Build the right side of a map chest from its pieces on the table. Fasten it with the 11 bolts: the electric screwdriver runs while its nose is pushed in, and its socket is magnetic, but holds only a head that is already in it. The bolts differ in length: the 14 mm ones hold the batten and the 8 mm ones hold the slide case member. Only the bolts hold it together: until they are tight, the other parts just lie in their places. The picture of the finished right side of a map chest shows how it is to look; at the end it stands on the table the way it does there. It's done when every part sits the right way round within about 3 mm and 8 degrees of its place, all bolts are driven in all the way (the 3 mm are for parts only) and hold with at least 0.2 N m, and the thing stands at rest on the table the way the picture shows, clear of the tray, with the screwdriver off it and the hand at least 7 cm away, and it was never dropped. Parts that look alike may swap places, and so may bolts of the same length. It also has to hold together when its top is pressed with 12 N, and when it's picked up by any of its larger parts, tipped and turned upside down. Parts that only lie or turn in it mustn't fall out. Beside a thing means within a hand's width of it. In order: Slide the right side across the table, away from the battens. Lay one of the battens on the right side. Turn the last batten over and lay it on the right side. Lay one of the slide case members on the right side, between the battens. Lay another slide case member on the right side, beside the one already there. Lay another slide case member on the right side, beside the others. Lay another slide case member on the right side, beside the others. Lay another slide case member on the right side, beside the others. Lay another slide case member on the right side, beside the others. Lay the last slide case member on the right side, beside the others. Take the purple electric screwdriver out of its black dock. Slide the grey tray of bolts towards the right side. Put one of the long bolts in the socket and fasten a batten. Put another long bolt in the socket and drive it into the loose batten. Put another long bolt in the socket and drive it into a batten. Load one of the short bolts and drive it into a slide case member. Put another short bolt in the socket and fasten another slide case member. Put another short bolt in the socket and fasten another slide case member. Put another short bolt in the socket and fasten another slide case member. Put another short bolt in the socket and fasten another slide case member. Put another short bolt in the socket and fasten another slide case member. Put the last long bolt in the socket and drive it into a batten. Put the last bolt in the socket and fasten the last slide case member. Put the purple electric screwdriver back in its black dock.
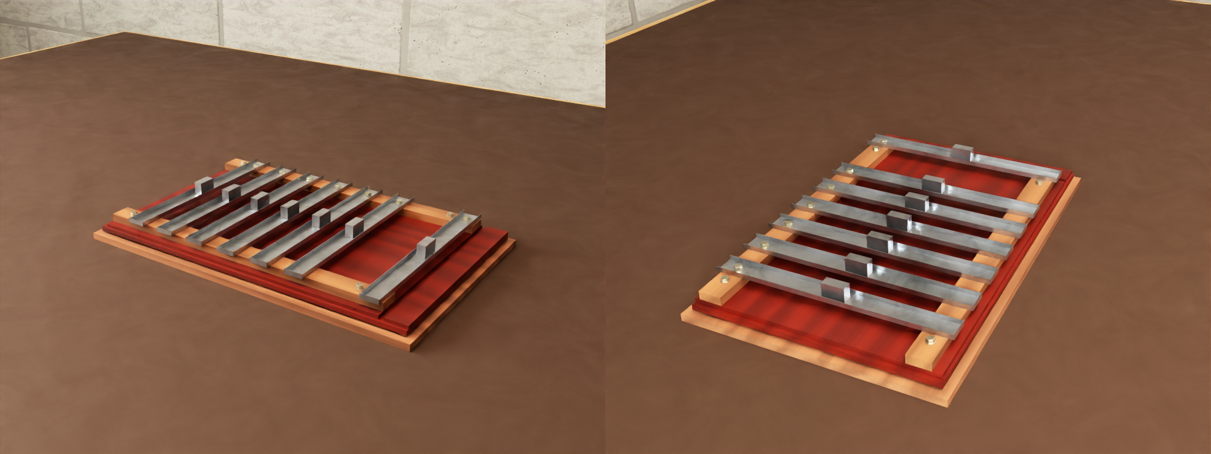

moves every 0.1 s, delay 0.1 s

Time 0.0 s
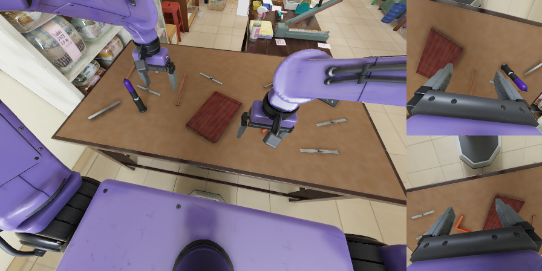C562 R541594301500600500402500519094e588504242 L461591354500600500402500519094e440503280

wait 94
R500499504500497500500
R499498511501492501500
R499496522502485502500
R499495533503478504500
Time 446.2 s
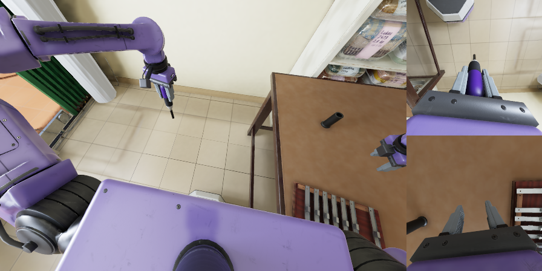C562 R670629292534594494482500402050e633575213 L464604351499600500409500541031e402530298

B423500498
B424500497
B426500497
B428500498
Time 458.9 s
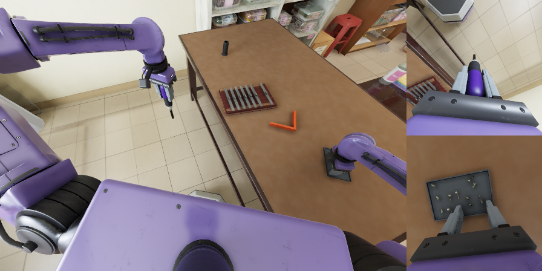C562 R648659296534594492474501403054e634572224 L464604351499600500409499542031e401531298

R458503507
R459502507
R459501507
R459501507e499496520
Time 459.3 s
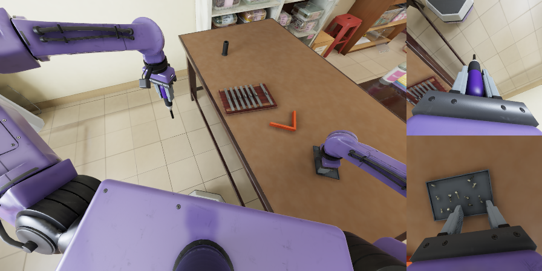C562 R636659298534594492474501403054e634570229 L464604352499600500409499542031e401531299

R458501507
R458501507
R458502506
R459502505
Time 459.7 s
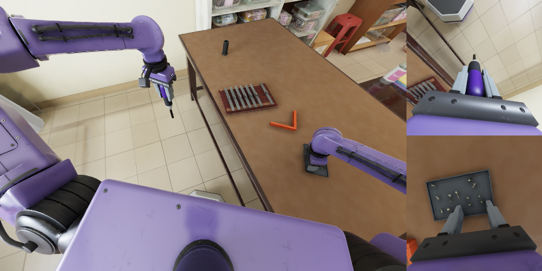C562 R624658301534594492474501403054e634568236 L464603351499600500409499542031e401530298

R460502504e495496526
R460502505
R459502506
R458502506
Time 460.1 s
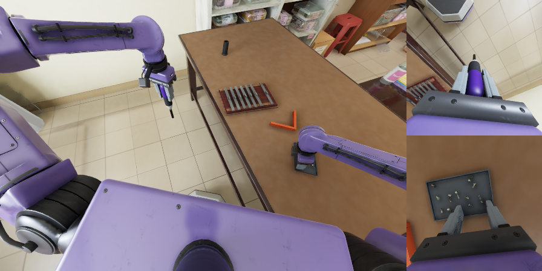C562 R613658302534594492474501403054e632566244 L464603351499600500409499542031e401530298

R458503505
R459503505e489497531
R459504505 Le500499500
R460504505
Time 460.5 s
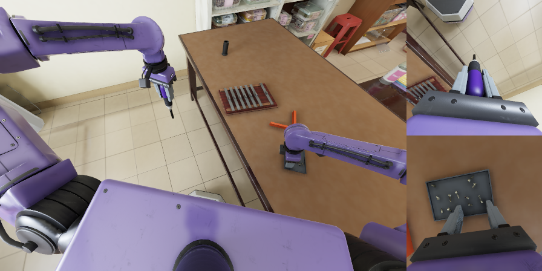C562 R601659304535594492474501403054e629564255 L464603352499600500409499542031e401530298

R462503504
R464503504
R468503503
R472503503
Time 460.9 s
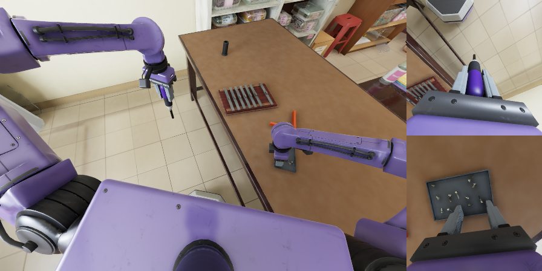C562 R590659306534594492474501403054e625564263 L464603352499600500409499542031e401531299

R476503502
R480503502
R484503502
hold
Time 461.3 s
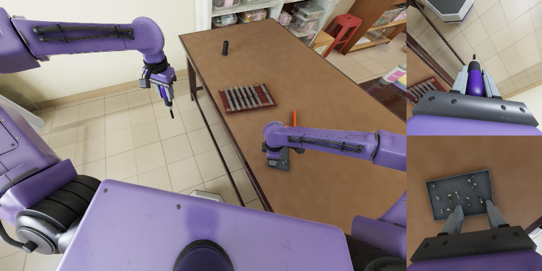C562 R583659307534594492474501403054e621563269 L464603352499600500409499542031e401530299

R492503501
hold
hold
hold
hold
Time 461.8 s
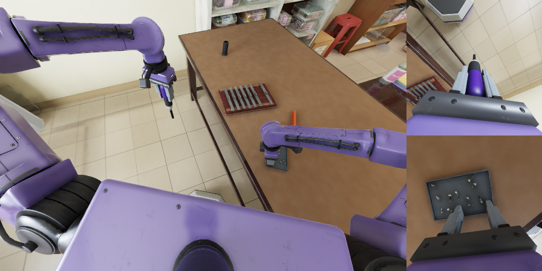C562 R582659308535593492474501403054e620563271 L464603352499600500409499542031e401531299

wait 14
R494503500
R494501500
R494499500
R494495500
R495490500
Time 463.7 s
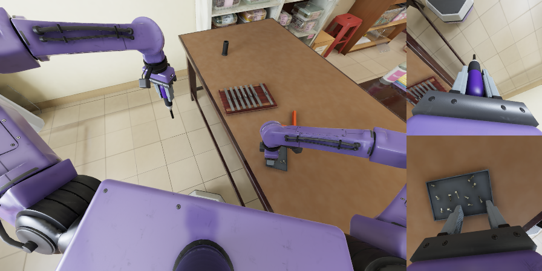C562 R581658307534594492474501403054e620563270 L464603351499600500409499542031e401530298

R496484500
R498482500
R499484499
R500489500
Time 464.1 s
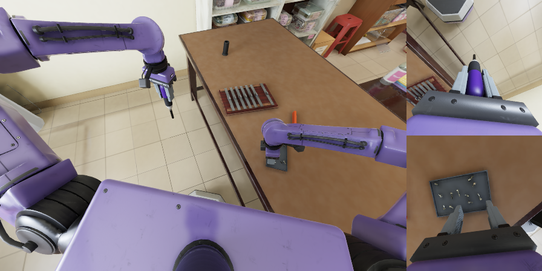C562 R581654307533594492475500403054e621560269 L464603351499600500409499542031e402530298

L501499500
R500498500
hold
hold
hold
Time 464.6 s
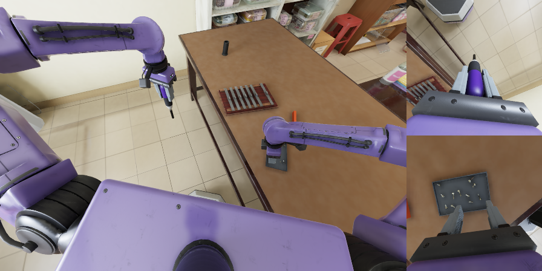C562 R580652307533594492475500403054e621559268 L464603351499600500409499542031e402530298

R500500500
R500498500 L499498500
R500492500 L499492500e499493500
R500484500 L499483499e499484500
R500474500 L500472499e500473500
R500467499e500469500 L501466499e500466500
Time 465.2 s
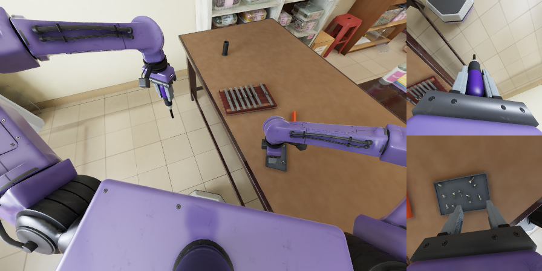C562 R580652307533594492475500403054e621559268 L464603351499600500409499542031e401530298

R500463499e500465500 L501462499e501462501
R500463499e500464500 L500463500e500462501
R500468500e500468501 L500467500e499465502
R500475500 L500475500e498473503
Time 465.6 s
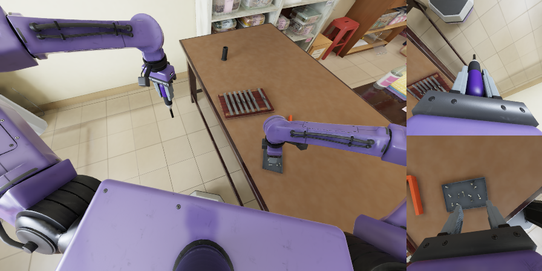C562 R580650307533594492475500403054e621558268 L464602351499600500409499542031e402529298

L500484500
hold
hold
R500499500
